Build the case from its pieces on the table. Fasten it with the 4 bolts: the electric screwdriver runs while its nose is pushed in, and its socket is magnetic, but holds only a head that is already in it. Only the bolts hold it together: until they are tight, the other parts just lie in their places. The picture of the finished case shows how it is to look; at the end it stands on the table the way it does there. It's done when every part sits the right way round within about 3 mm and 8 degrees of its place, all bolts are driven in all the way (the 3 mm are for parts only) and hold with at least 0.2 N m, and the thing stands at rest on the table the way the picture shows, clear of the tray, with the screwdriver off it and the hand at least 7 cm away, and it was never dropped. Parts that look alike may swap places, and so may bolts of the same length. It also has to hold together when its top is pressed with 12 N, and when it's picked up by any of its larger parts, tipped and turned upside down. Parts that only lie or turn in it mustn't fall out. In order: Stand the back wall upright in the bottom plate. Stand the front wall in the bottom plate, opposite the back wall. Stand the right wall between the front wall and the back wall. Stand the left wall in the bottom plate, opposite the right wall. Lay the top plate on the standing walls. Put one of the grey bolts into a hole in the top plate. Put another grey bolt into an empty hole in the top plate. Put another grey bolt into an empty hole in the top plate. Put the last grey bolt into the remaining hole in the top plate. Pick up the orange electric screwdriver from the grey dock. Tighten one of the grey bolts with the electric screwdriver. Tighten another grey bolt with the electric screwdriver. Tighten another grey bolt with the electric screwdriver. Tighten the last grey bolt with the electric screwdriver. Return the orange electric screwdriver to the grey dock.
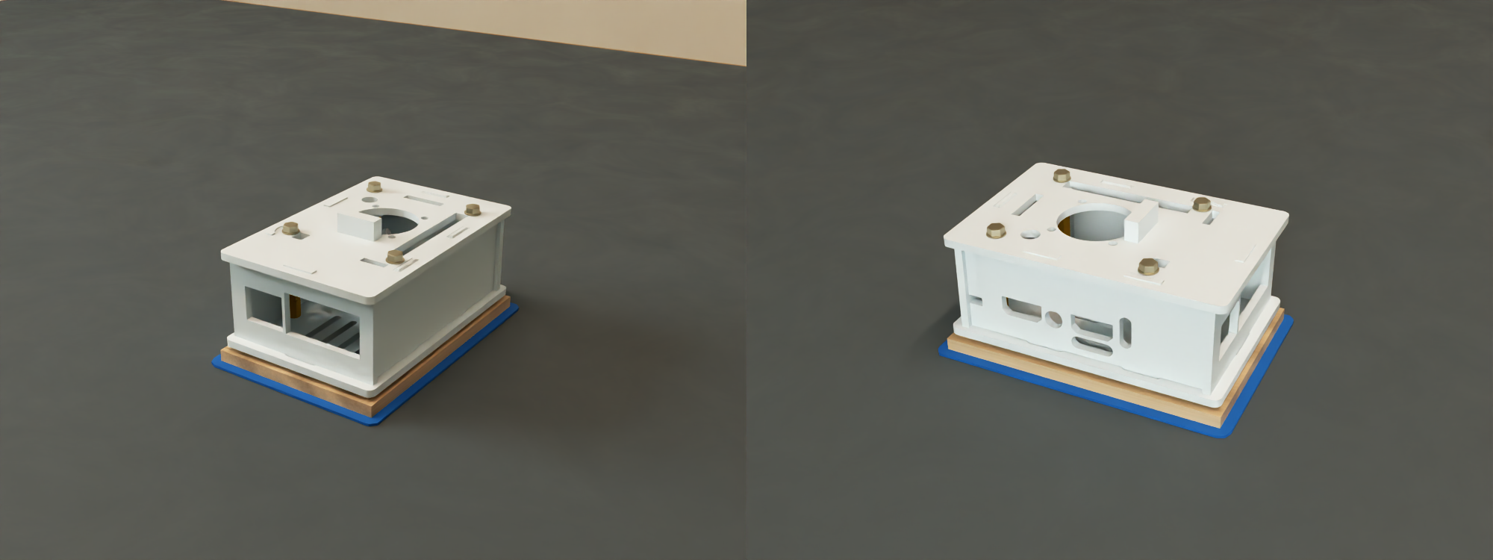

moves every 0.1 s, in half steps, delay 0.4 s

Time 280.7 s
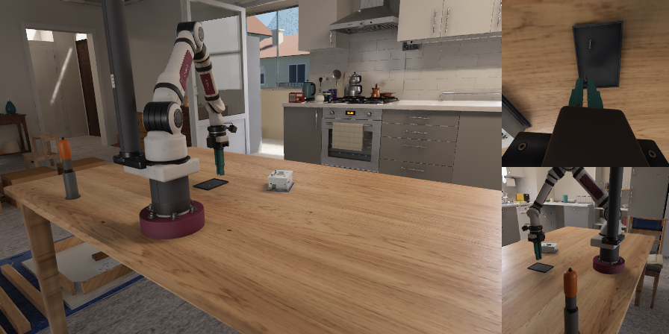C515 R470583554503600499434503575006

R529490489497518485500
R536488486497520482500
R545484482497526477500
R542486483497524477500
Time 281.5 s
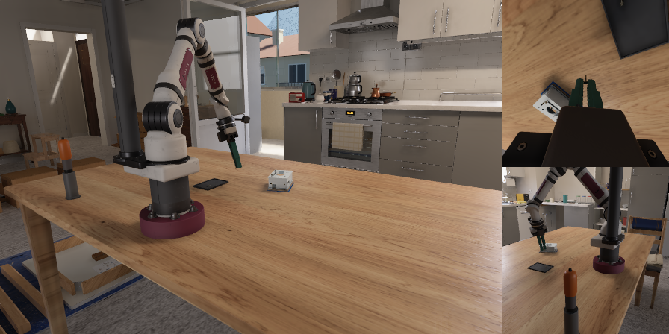C515 R488575548526596487468521592006

R543490486500522472500
R536492486501518478500
R528494488501514482500
R532494484500516479500
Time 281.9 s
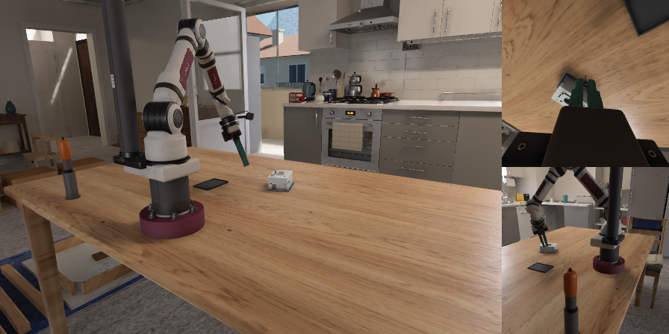C515 R495573545536591481485526595006

R543494481503520471500
R545494482504520472500
R537496484502516476500
R530496488503512479500
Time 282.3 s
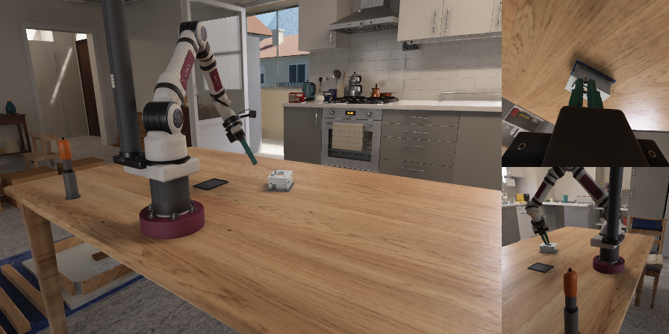C515 R502571542548585476502526597006

R530496488504512477500
R537496484506514473500
R543496481508516470500
R538496483507514472500
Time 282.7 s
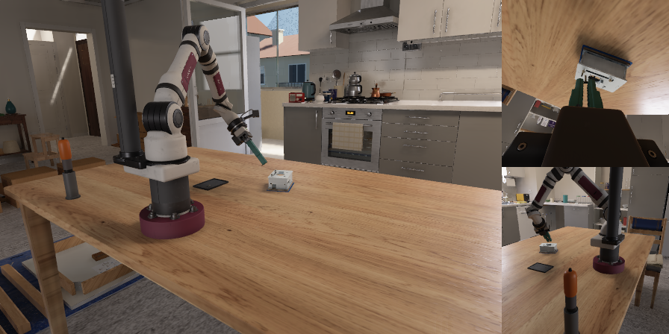C515 R511570538558576471519522596006

R529498487505510480500
R526504487506508482500
R530508488507508481500
R528518488506506482500
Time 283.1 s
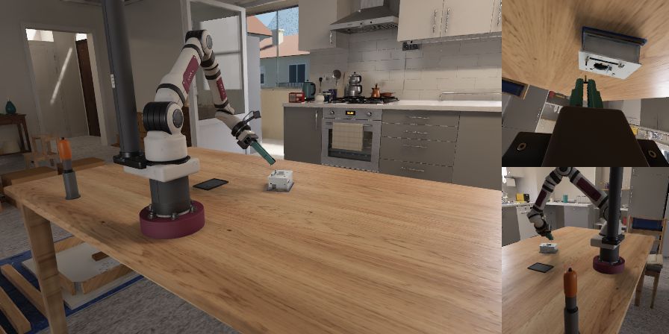C515 R518570535568565467533513594006

R521524491504504489500
R514526492
R508526493
R504516498
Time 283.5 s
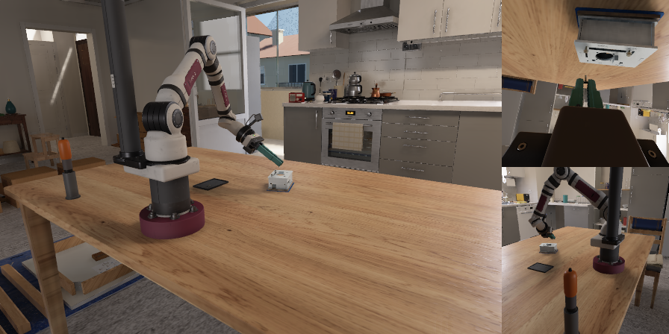C515 R525570532575556465540504591006

R500506500
hold
hold
hold
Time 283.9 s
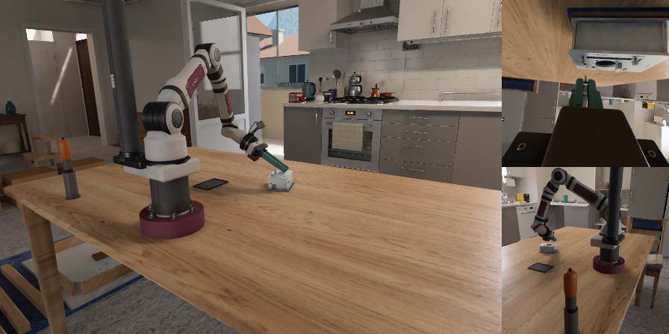C515 R528576531577553464542500591006

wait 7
R500504500
R500510500
R499510502
R499508502
R500506500
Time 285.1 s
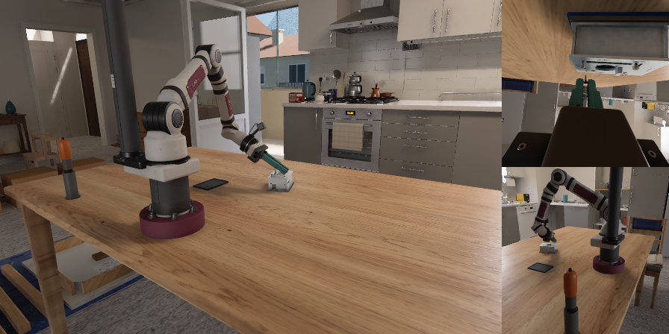C515 R528576531577553464542500591006

R501502498
R502502497500500500500
R503504499
R504504498
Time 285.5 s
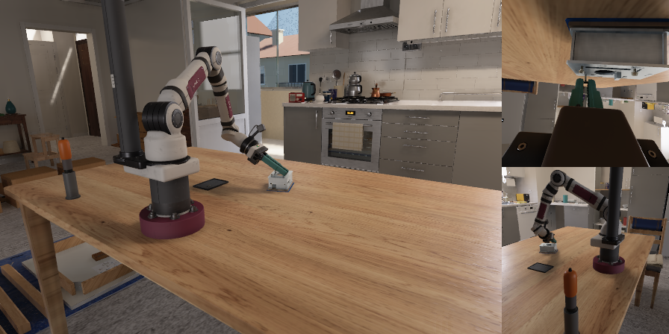C515 R528578531577553464542500591006

R505504496
hold
R506504497
hold
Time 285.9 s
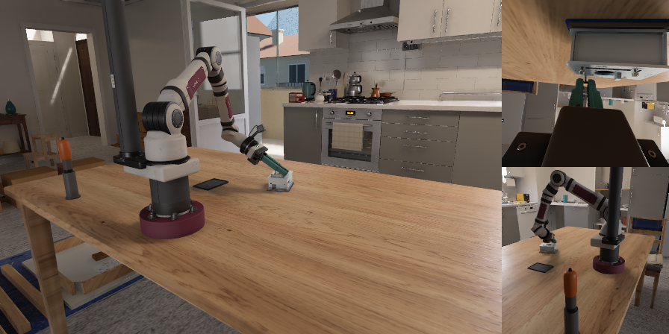C515 R528578531577553464542500591006

hold
R501500498498500492500
R498500499490500481500
R497498501487500471500
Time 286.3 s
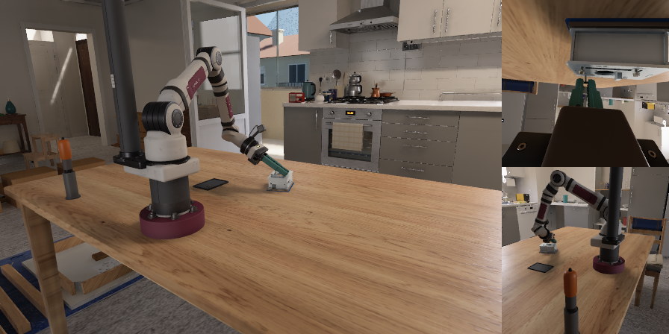C515 R529578531577553464542500591006

R496498502486500469500
R496500502487500471500
R496502502488500472500
R496502502491500479500
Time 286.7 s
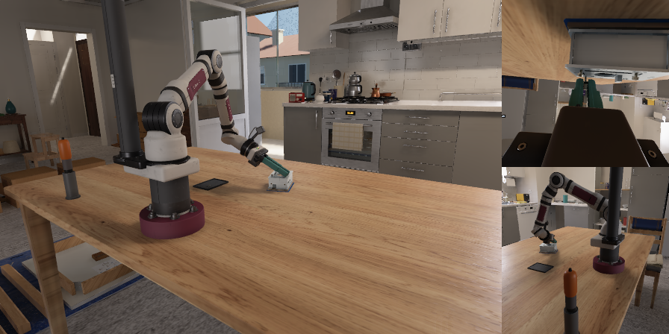C515 R529579530580547463542500591006

hold
R500502500
hold
hold
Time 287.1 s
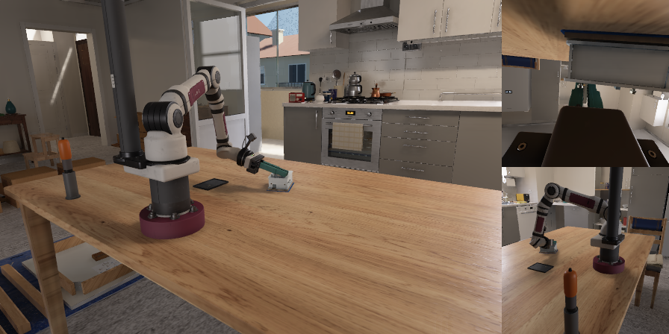C515 R528579531588526459543500591006

hold
hold
hold
hold
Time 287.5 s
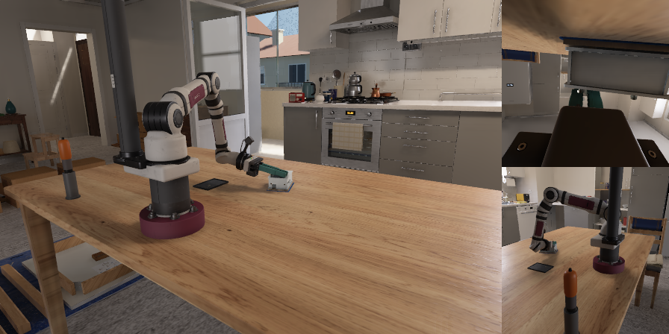C515 R528579531589521459542499591006

R500500500498500499514
R500500500498500499505
hold
hold
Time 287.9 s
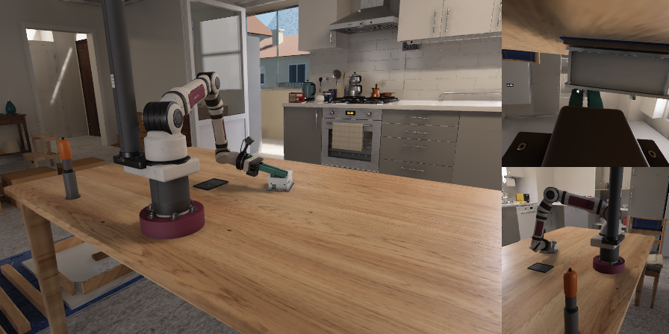C515 R528579531589521459542499591006

hold
hold
hold
hold
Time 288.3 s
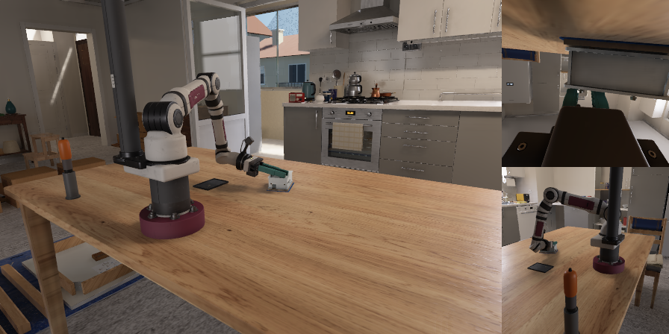C515 R528579531589520458542500591017

hold
hold
hold
hold
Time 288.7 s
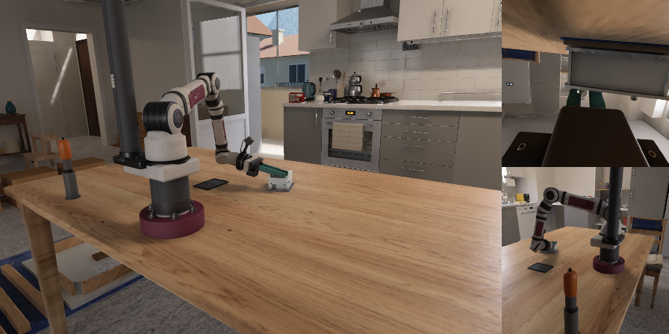C515 R528579531589520458542500591011

hold
hold
hold
hold
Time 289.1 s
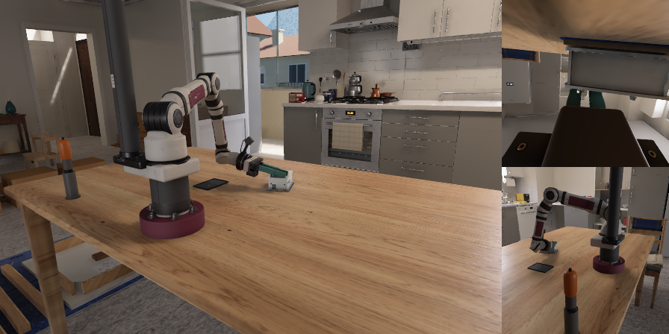C515 R528579531589520458542500591011

hold
hold
hold
hold
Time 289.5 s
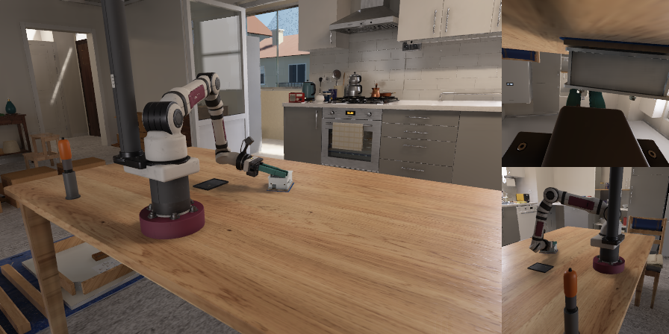C515 R528579531589520458542500591011

hold
hold
hold
hold
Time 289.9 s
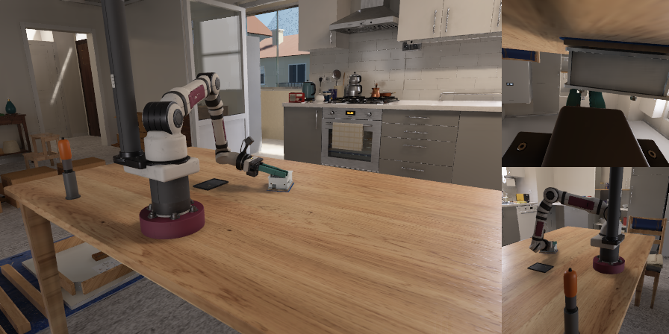C515 R528579531589520458542500591011

hold
hold
hold
hold
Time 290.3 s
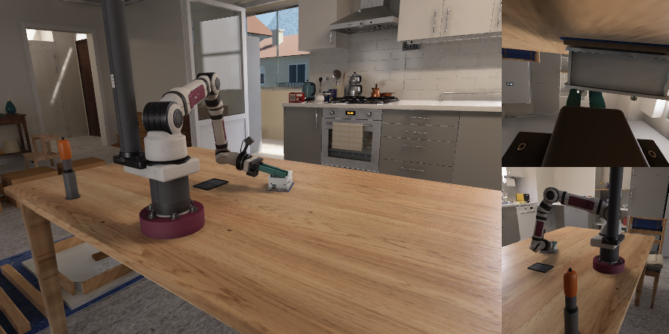C515 R528579531589520458542500591011

hold
hold
hold
hold
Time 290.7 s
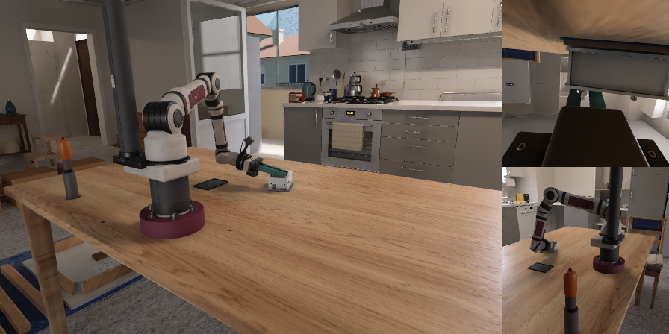C515 R528579531589520458542500591011

hold
hold
hold
hold
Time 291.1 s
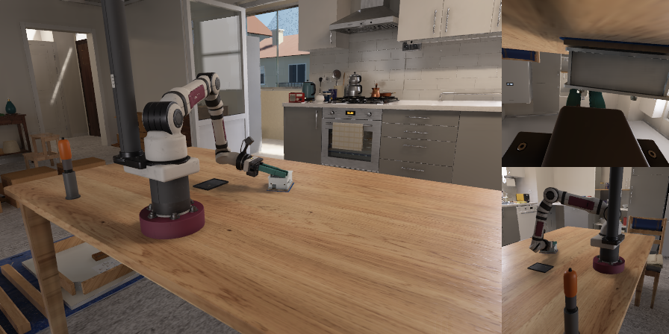C515 R528579531589520458542500591011

hold
hold
hold
hold
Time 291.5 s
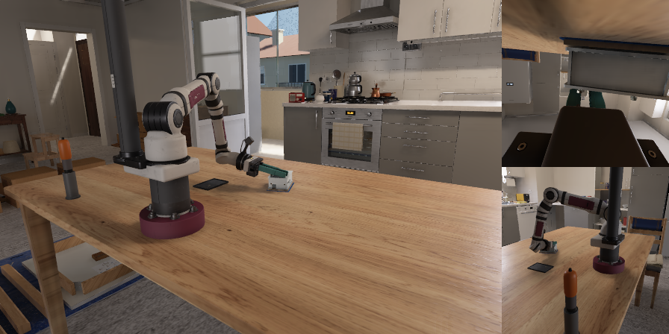C515 R528579531589520458542500591011

hold
hold
hold
hold
